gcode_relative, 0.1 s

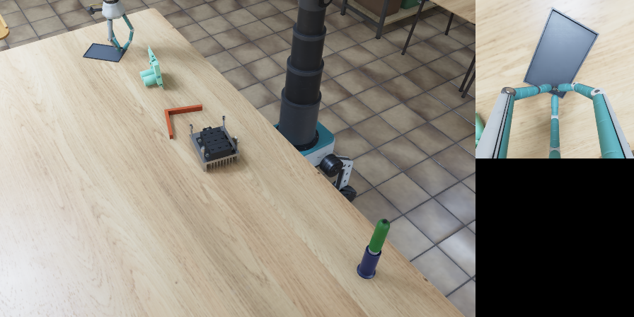R 561 -470 24, -1 0 -100, -76 -64 1, 16, tips 0 -14 200, 12 7 199, -12 7 199. Base. Camera 1095 1188 1141, -38 -58 -72, -84 54 1

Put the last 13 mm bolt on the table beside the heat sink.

G91 G1 X-0.1 Y0.3 Z-0.7
